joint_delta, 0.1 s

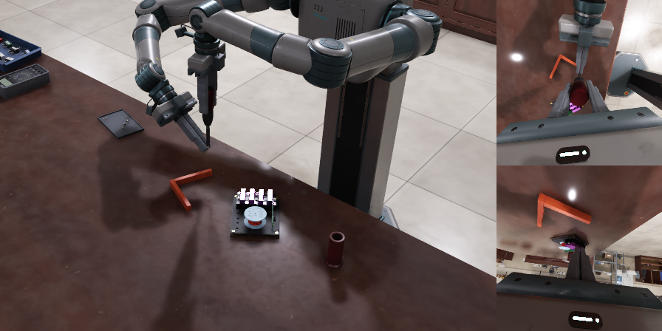R joints 60 58 -75 108 -61 46 -62, 548 -141 108, 2 83 -55, -100 2 0, 2. L joints 98 1 -86 87 -82 94 11, 548 -125 255, 0 -1 -100, -97 -25 0, 37. Torso joints 664. Base. Camera 1709 943 1217, -63 -50 -60, -63 77 2

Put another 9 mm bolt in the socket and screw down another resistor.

R500499500499501500499516 L501499500499501502500490 B500500500
